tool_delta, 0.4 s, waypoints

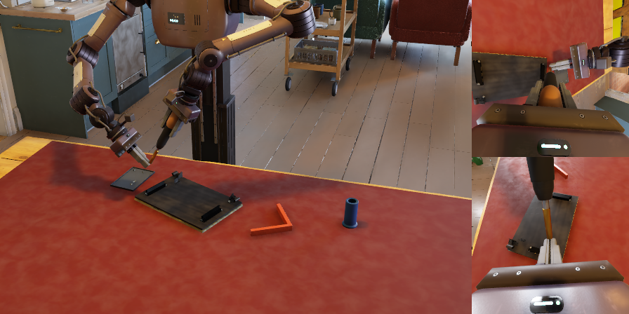R -302 869 1632, 66 72 -21, -30 0 -95, 1. L -215 732 1605, -47 87 14, -67 -46 58, 34. Base. Camera 1007, 0 46 89, 100 1 0

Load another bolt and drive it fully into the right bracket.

R500500500500500500499 L500500500500500459466 B500500500
